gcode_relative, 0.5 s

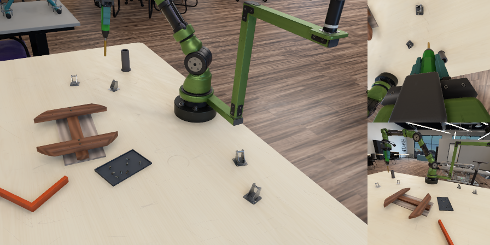R 204 -449 266, 12 1 -99, -12 -99 -2, 33. Camera 602 977 674, -42 -74 -54, -88 47 3

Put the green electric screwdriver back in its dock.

G91 G1 X-84.2 Y-44.9 Z7.1 A-0.1 B6.0 C-1.6 S1.3
